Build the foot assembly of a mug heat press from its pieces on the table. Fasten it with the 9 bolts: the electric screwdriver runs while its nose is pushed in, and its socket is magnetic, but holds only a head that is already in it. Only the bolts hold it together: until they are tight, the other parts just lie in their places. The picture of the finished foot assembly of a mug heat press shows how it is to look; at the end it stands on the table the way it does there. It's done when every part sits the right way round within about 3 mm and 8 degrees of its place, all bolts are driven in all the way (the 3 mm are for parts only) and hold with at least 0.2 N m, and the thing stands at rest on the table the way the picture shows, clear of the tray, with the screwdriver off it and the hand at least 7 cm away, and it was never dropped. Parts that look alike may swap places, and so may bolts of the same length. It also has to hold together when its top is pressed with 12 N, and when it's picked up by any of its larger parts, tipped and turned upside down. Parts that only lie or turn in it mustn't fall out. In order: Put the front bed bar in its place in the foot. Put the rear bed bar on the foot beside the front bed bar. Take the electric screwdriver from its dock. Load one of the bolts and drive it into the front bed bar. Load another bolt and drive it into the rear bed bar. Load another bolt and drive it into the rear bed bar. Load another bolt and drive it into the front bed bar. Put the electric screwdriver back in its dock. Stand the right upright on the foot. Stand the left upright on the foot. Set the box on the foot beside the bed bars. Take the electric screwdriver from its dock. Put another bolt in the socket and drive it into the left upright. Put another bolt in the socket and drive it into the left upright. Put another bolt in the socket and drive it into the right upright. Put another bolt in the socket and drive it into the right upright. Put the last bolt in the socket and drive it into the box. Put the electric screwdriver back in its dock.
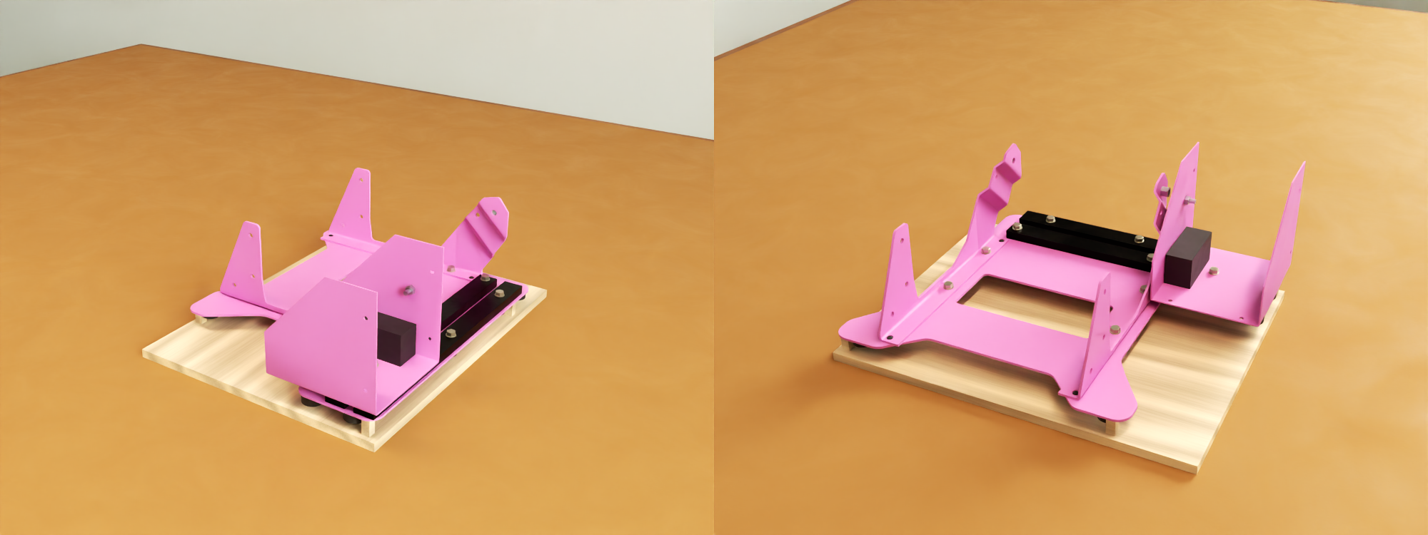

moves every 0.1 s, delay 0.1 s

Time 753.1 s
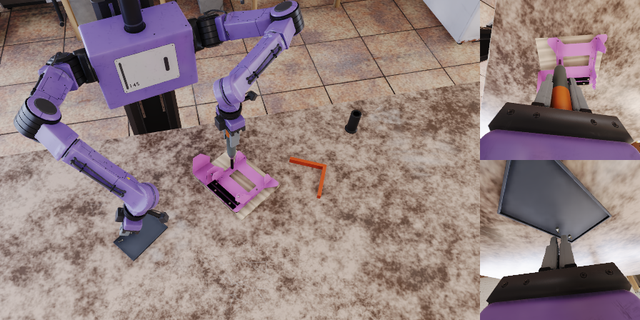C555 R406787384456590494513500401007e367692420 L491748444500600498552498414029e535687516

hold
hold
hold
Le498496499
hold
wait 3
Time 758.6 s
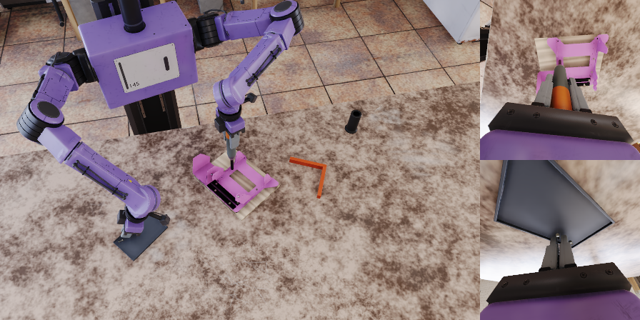C555 R406790383456590494513500401007e368695420 L491750444500600499553499415029e535687516

R500501499500500500493 L500504501
hold
hold
L501504500
hold
hold
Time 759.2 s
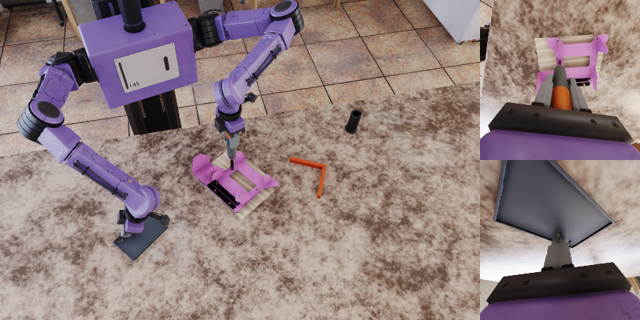C555 R406790383457590494513500401002e368695420 L491750444501600498552498414029e535687516

L500505500
hold
hold
R501501500
hold
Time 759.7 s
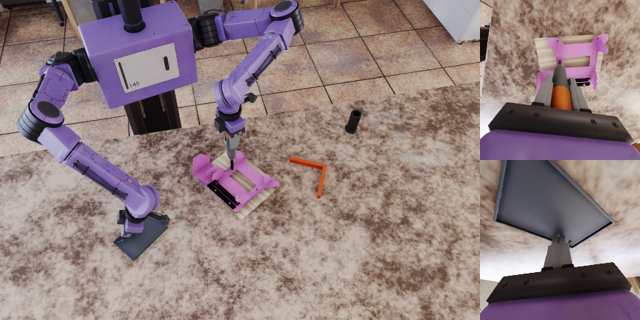C555 R406790383457590494513500401002e368695420 L491750444501600498552498414029e535687516

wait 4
L501504500501499500500
L500502500501497500500
L500500500501495500500
L500499501501494500500
L500498501501495500500
L501498501
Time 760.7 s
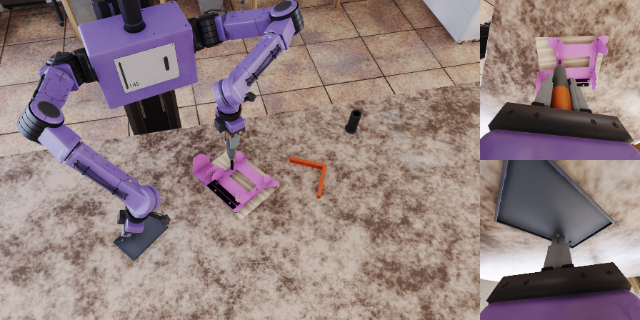C555 R406790383456590494513500401002e368695420 L491749444501600498555498416029e535686516

L501497500
L500497500
L500495500
L500494501
L500493501
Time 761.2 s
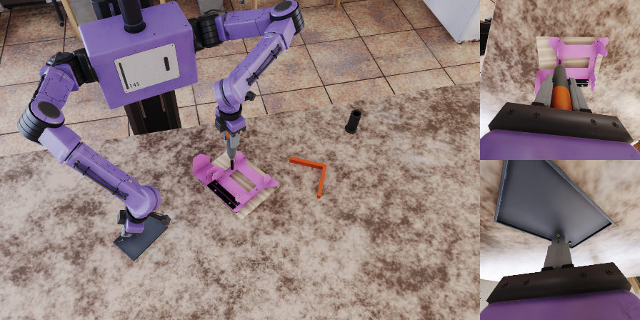C555 R407790383456590494513500401002e368695420 L491749444500600499557499418029e535686516

L500496500500500500500
L500498500
hold
hold
hold
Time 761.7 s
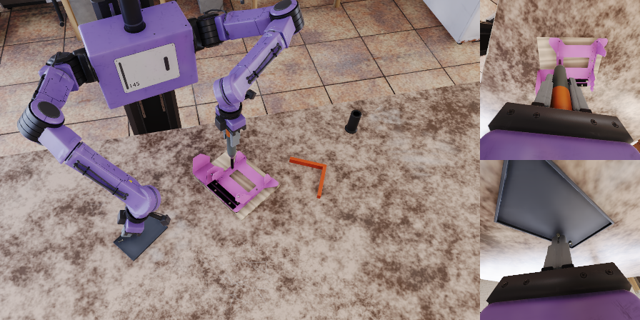C555 R407790383457590494513500401002e368695420 L491747444500600499557499418029e535686516

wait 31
R499499500 L499496500
R500490500501500499500 L500487500
R504482503502499497500 L500474500
R517478510507494491500 L500459500
R530481519511489485500 L499449497500502500500
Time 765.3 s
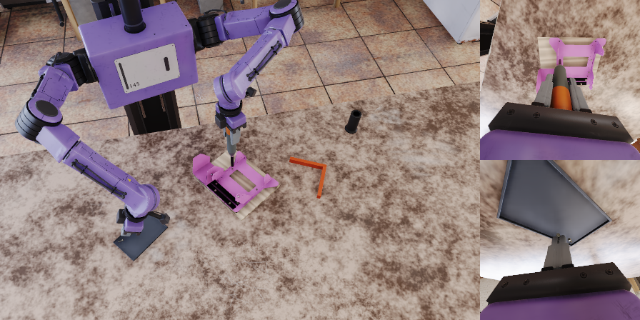C555 R408786384459591496515502401002e367692420 L491742444500600499557499418029e534683517

R541489525517484478500 L495445488500510499500
R545497528520482474500 L492450477500520499500
R545502527521480472500 L488464466500531498500
R543504526522480471500 L486478460500538498500
R542504525522480470500 L485489458500541498500
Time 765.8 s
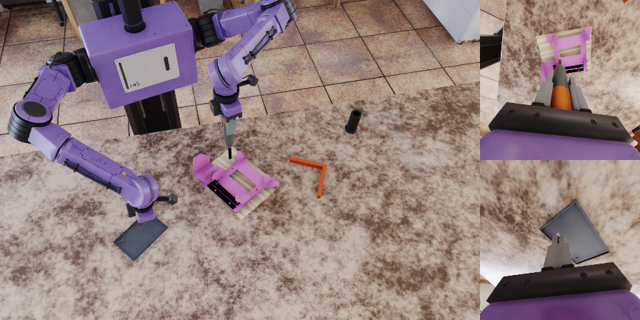C555 R423784393486598511538516409002e361695419 L489725437502600500538499407029e528676513

R541504524522480470500 L484494460500543499500
R540503525522480470500 L482497462499543499500
R539503525522480470500 L479500465499544500500
R538502527522480470500 L475504469500544500500
R538501527521480471500 L470507475500544500500
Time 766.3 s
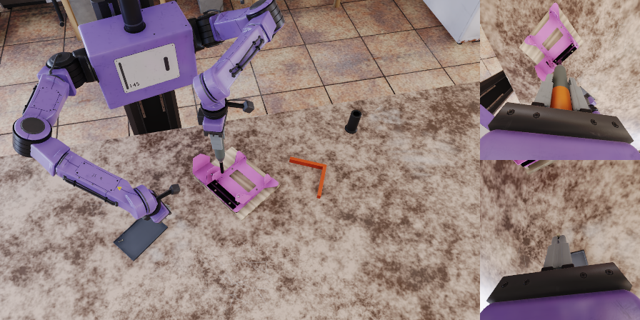C555 R440785404519588544571518432002e359710416 L481723421503600499474500403029e515674497

R536500527520481473500 L466511484501544500500
R534499526518483475500 L463515492500543501500
R533500524516486478500 L462519500500540501500
R531500521513488482500 L463523505500537502500
R527501518510491486500 L467526506501531502500
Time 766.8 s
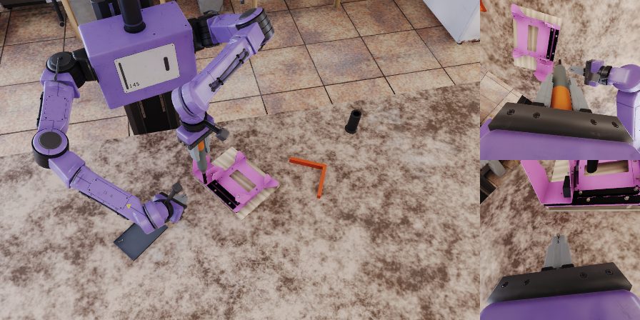C555 R454785414532565569589505454002e368723417 L467729417502600498426500433029e509676490

R521500514507493490500 L474529506501525502500
R512501509 L484527504
R506500504502498497500 L492523502500508500500
L497514501
hold
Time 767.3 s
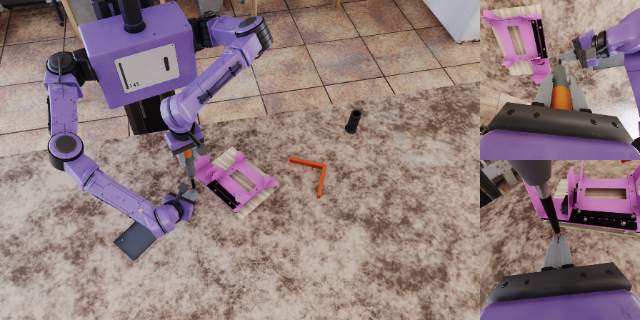C555 R460786417533558575591500460002e374726418 L460739418500600499413500451029e509680487

R500499501
hold
hold
R500500500
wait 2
R499499500
R500500500
hold
R500499500
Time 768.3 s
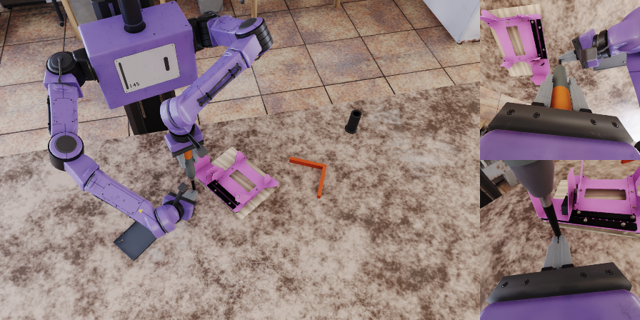C555 R460785417533558575591500460002e374727418 L460740418501600499412500452029e509681487

hold
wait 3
R500500501
hold
hold
hold
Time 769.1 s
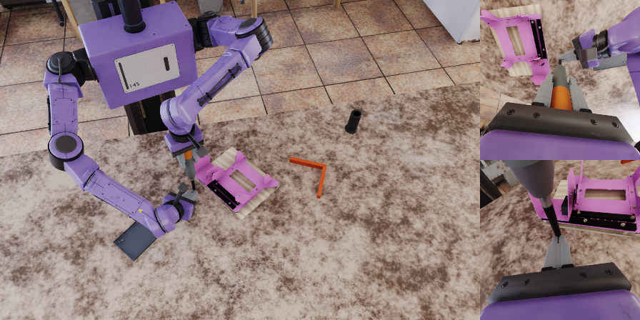C555 R460785417533558575591500460002e374726418 L460740418501600499412500452029e509681487

hold
L500499501
L500500502
L500501503
L500501503
L501502503
L501502502
L501503501
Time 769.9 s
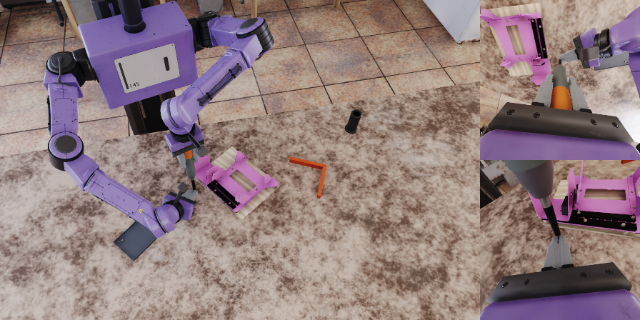C555 R460785417533558575591500460002e374726418 L460741419501600499412500452029e509681487

L500503501
L500503501
L500502501
L500498501
hold
